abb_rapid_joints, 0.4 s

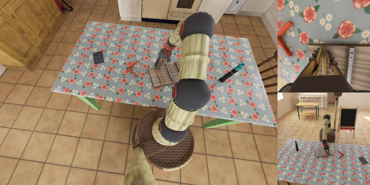R joints 26 25 36 80 19 47 -36, 580 -200 809, 3 25 -97, -8 -96 -25, 21. Torso joints 164. Base. Camera 34 169 1632, 38 -13 -92, -31 -95 0
MoveAbsJ [26.4,24.5,35.9,80.0,19.4,46.6,-35.7], vmax, fine, tool0;
g_MoveTo 21.4;
Set_torso [163.5];
Set_base [0.0,0.0,0.0];

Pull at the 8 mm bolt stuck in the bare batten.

MoveAbsJ [24.0,22.4,36.1,82.0,13.8,43.2,-29.5], vmax, fine, tool0;
Set_base [-0.1,-0.2,0.0];
